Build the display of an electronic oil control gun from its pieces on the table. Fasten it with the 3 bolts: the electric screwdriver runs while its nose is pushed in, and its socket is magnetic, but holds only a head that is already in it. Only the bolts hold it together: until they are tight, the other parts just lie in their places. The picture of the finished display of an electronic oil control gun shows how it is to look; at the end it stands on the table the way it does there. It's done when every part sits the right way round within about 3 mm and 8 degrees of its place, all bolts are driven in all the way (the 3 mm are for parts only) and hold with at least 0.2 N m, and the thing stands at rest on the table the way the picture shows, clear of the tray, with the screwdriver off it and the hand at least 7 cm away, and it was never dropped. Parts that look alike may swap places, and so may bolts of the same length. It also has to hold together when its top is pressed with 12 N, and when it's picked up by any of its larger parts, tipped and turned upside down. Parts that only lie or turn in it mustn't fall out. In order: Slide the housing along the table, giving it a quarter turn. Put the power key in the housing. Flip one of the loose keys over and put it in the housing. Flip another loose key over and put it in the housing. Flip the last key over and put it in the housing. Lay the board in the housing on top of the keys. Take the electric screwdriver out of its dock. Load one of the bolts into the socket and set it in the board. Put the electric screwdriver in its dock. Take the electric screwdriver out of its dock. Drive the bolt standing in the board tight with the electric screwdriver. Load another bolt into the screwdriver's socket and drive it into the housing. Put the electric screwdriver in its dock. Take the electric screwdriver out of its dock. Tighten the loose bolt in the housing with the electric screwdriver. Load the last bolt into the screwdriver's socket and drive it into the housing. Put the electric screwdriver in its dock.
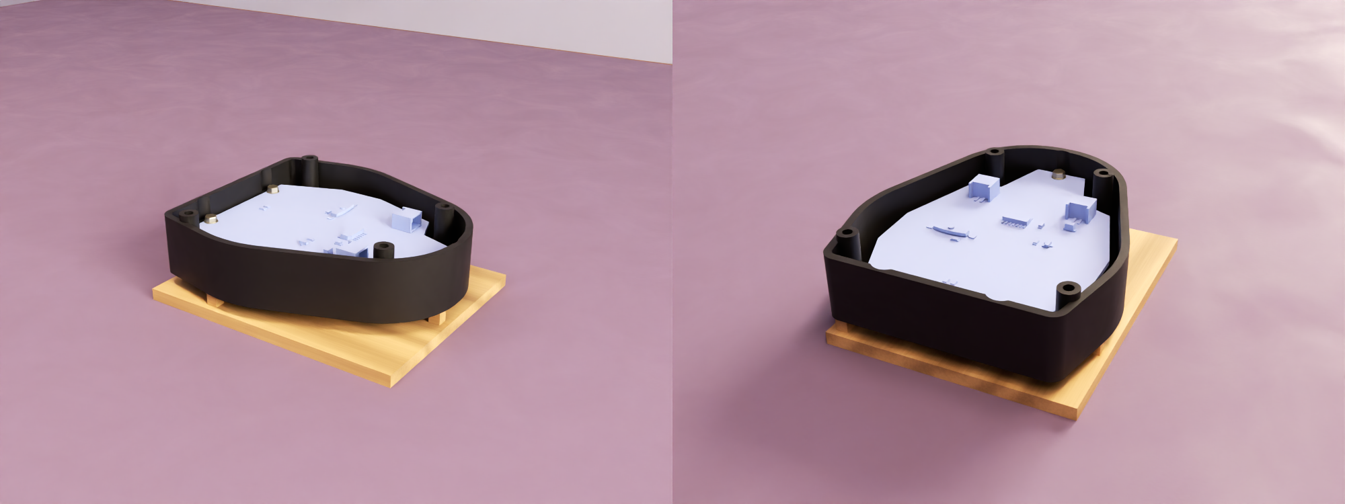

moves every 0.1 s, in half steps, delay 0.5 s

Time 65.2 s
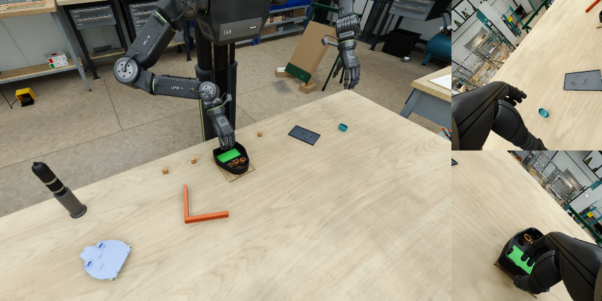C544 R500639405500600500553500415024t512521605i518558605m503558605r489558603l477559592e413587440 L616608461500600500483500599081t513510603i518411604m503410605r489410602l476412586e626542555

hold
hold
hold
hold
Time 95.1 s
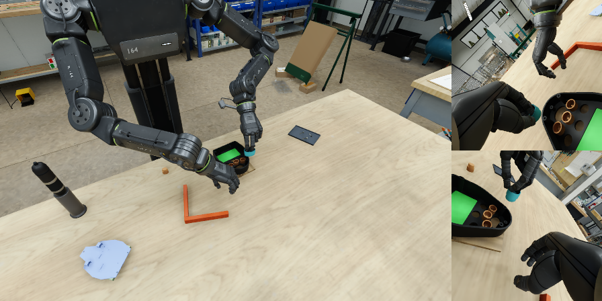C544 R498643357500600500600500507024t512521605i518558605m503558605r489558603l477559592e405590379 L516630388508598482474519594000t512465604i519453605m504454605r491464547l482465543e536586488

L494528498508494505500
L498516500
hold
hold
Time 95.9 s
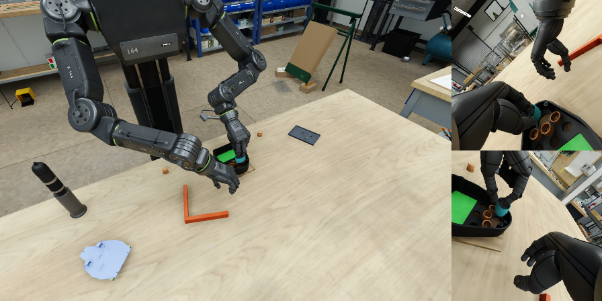C544 R498643357500600500600500507024t512521605i518558605m503558605r489558603l477559592e405590379 L509636386509599486448517584000t512465604i519453605m504455605r491464547l482465543e526597481

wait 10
Lt500491497
hold
hold
hold
hold
hold
hold
hold
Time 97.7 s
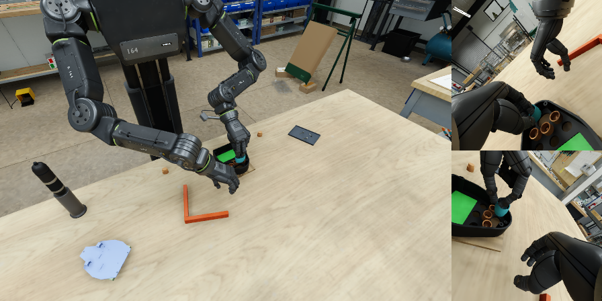C544 R498643357500600500600500507024t512521605i518558605m503558605r489558603l477559592e405590379 L509636386509599486448517584000t512465604i519453605m504455605r491464547l482465543e526597481

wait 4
Lm500505498
hold
Li499505498
Lm500505497
hold
Li500504499
hold
hold
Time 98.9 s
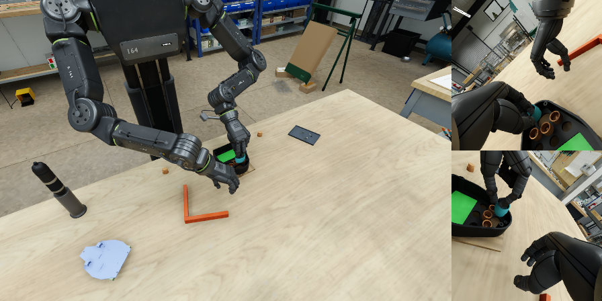C544 R498643357500600500600500507024t512521605i518558605m503558605r489558603l477559592e405590379 L509636386509599486448517584000t512465604i519453605m505454605r491464547l482465543e526597481

hold
hold
hold
hold
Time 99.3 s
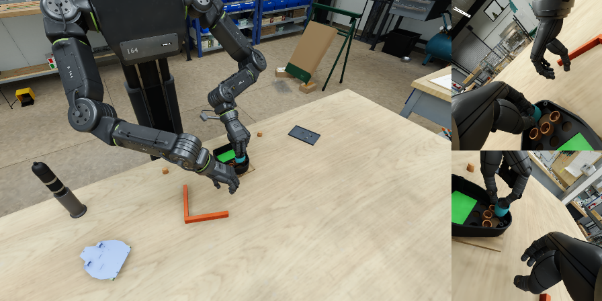C544 R498643357500600500600500507024t512521605i518558605m503558605r489558603l477559592e405590379 L509636386509599486448517584000t512465604i520454605m505455605r491464547l482465543e526597481

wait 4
L498506498500498504500t501491497m500505498
L498518494497496510500
L501526492495496516500
L501530492495496518500
L500524494495496514500
L498518498497498508500
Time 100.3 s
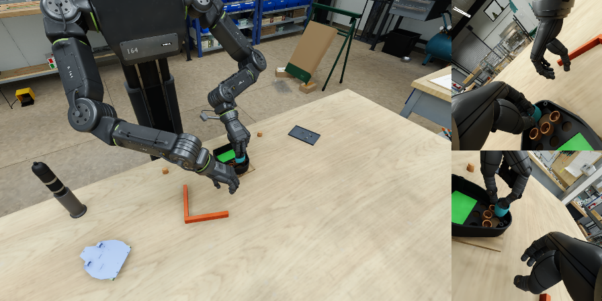C544 R498643357500600500600500507024t512521605i518558605m503558605r489558603l477559592e405590379 L509636386509599486448517584000t512465604i520454605m505455605r491464547l482465543e526598481

L498510500
L496506504i499505498
L496502504502500500500
L496500504504500502500
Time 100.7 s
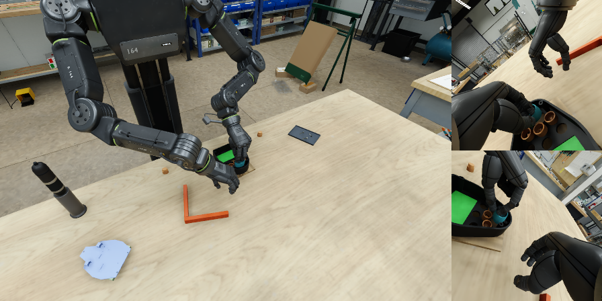C544 R498643357500600500600500507024t512521605i518558605m503558605r489558603l477559592e405590379 L509641384499599483444514582000t512465604i520454605m505454605r491464547l482465543e525599481

L500500502i499504498
L502502500504500502500
L502502500504500498500
L500500500506500494500
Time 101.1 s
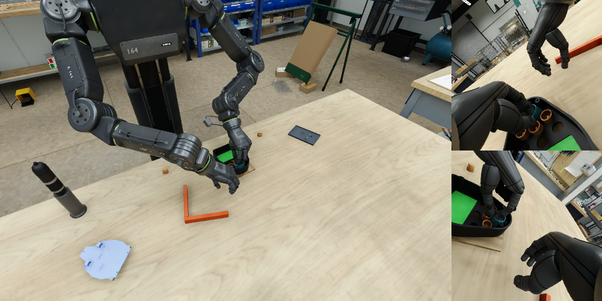C544 R498643357500600500600500507024t512521605i518558605m503558605r489558603l477559592e405590379 L509643384498599483444513582000t512465604i520454605m505454605r491464547l482465543e525599482

L496500500509500491500t501490496
L494502498509500487500
L494502498507500486500
L496500500505500492500
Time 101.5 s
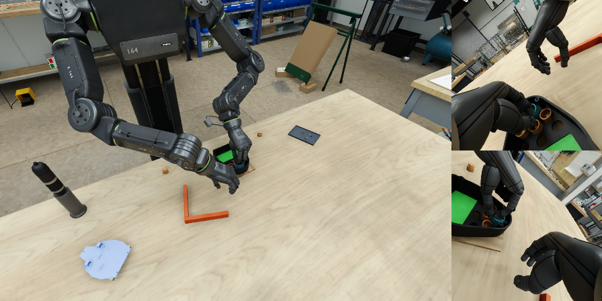C544 R498643357500600500600500507024t512521605i518558605m503558605r489558603l477559592e405590379 L509643384497599486444510582000t512465604i519454604m505454605r491464547l482465543e525599481

hold
hold
L498500500
hold
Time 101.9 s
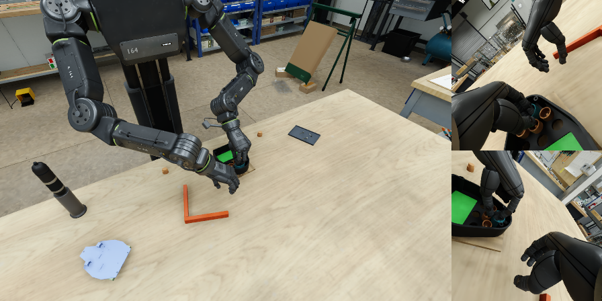C544 R498643357500600500600500507024t512521605i518558605m503558605r489558603l477559592e405590379 L509644384504599490444510582000t512465604i519454604m505454605r491464547l482465543e524600478

hold
Lt501495499i500502500m500503499
Lt500499500i500500501m500500501
Lt500501500i500499500m500499500
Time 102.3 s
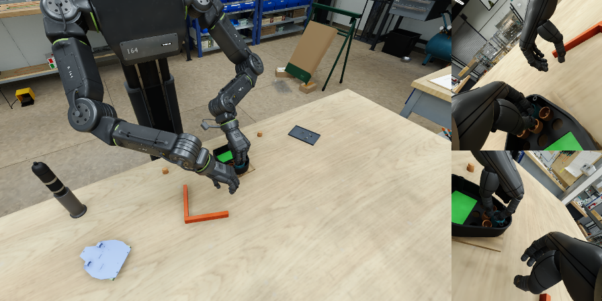C544 R498643357500600500600500507024t512521605i518558605m503558605r489558603l477559592e405590379 L509644384505600491444510582000t512465604i519454604m505455605r491464547l482465543e523600478

Lt500501499i500498499m500498499
Lt500502499i500497499m500497499
Li500498500m500498500
Lt500501500
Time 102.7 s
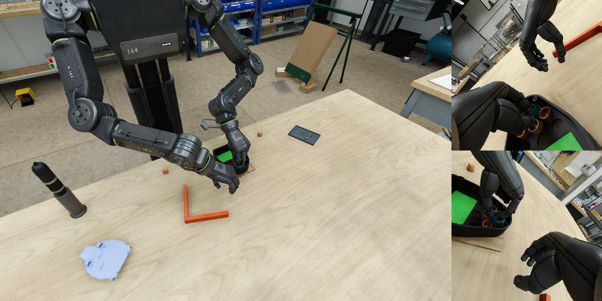C544 R498643357500600500600500507024t512521605i518558605m503558605r489558603l477559592e405590379 L509644384505599491444510582000t512466604i520454605m505454606r491464547l482465543e523600478

L498498502t500501500m500499500r500500501l500500501
L498496502m500499500
L498492500
L498486500
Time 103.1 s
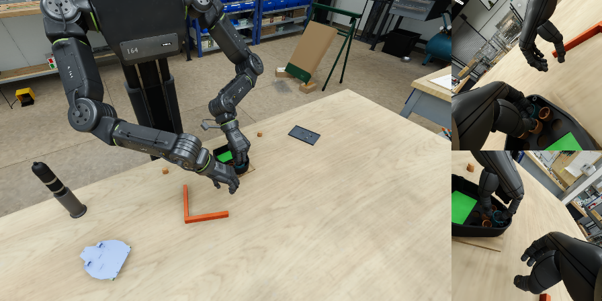C544 R498643357500600500600500507024t512521605i518558605m503558605r489558603l477559592e405590379 L509644384505600491444510582005t512468604i520451604m505452605r491464547l482465543e523600477

L498482500498502498500
L498474502494502496500e510490501
L498464504491502491500t501501500r500502502l500500501
L498458504487504491500t501501501i500500501r500500503l501502503
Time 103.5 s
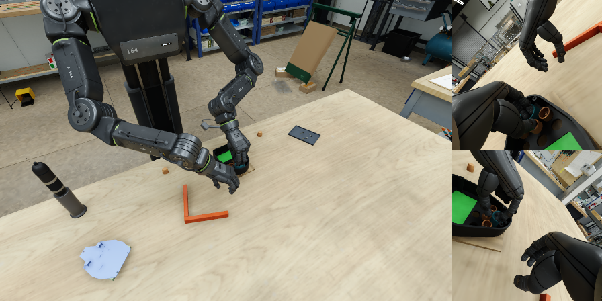C544 R498643357500600500600500507024t512521605i518558605m503558605r489558603l477559592e405590379 L509644384505600491444510582006t512469604i520451604m505451605r491464548l481465544e523600477

L496458504487504491500t501501501r500501505l501501503
L498468502489504491500
L498482502t500501500r500500503l500500501
Lr500500502l500500501
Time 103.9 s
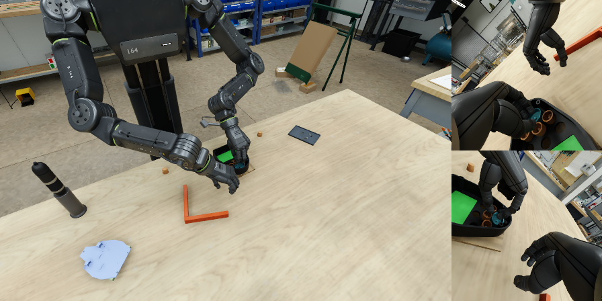C544 R498643357500600500600500507024t512521605i518558605m503558605r489558603l477559592e405590379 L509639384507599489445514583006t512469604i519451604m505451605r491465548l481465544e525598478

Ll500500501
Ll500500501
Lr500501501l500500501
Ll500500501
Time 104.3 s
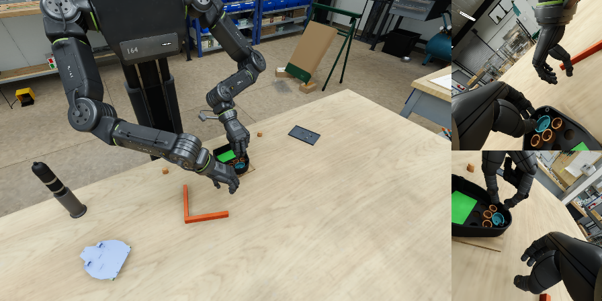C544 R498643357500600500600500507024t512521605i518558605m503558605r489558603l477559592e405590379 L509633384512598481448522583007t513470605i520451605m505451605r491466553l482466547e526598480

hold
Ll501501501
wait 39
Lt500503501i500496501m500501499
Lt500513502i500484502m499509490
Lt500527501i499470501m499515475
Lt500533499i496468498m500511467
Lt500527497i493476496m501502470
Lm501498482
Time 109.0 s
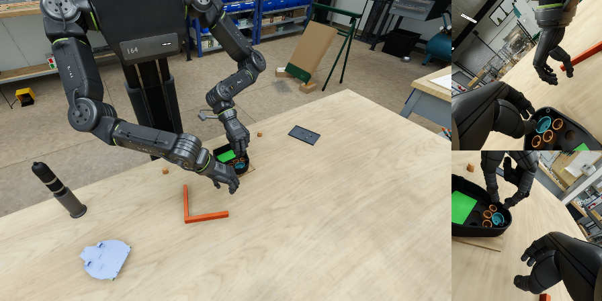C544 R498643357500600500600500507024t512521605i518558605m503558605r489558603l477559592e405590379 L509633384512597481448522583009t512472605i520450606m505451605r491466555l482467550e526598480

hold
hold
hold
hold
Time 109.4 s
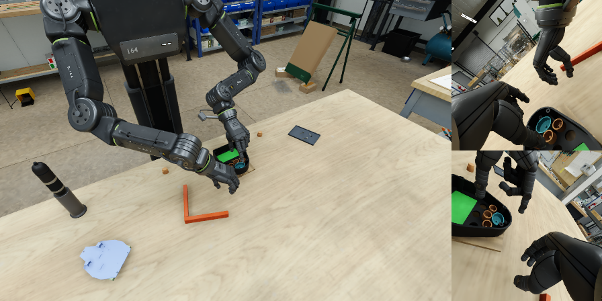C544 R498643357500600500600500507024t512521605i518558605m503558605r489558603l477559592e405590379 L509633384512597481448522583052t512504605i516415605m505465570r491466555l482467550e526598480

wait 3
L498490500
L498474502
L498450502
L498428500e527472480
L490420493498502500500e567418450
L494434498e599358430
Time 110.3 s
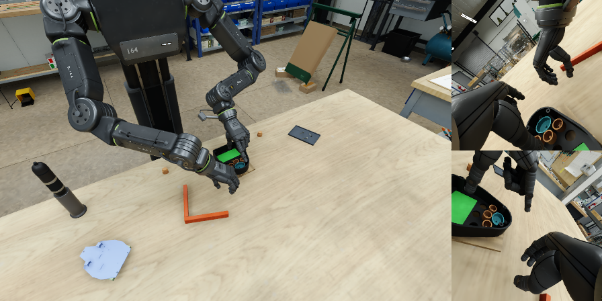C544 R498643357500600500600500507024t512521605i518558605m503558605r489558603l477559592e405590379 L509633384512597481448522583061t512510603i513411604m505463562r491466555l482467550e526598480

L504452502500498500500e590348436
L511470509e557386460
hold
hold
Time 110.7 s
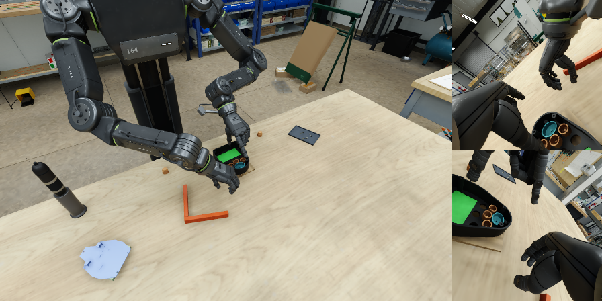C544 R498643357500600500600500507024t512521605i518558605m503558605r489558603l477559592e405590379 L508624384512597481449523583061t512510603i513411604m505463562r491466555l482467550e531592476

hold
L498498500502500500500
hold
hold
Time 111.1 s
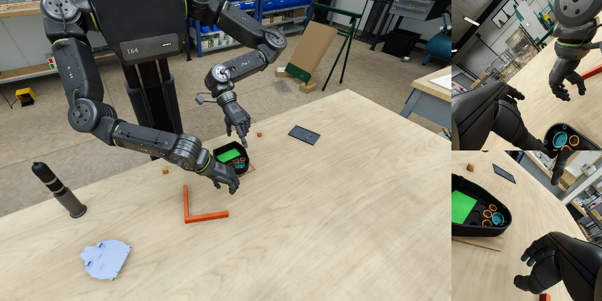C544 R498643357500600500600500507024t512521605i518558605m503558605r489558603l477559592e405590379 L509616384513597480448524582061t512510603i513411604m505463562r491466555l482467550e543572468

L498500502
hold
hold
L496502504504504500500
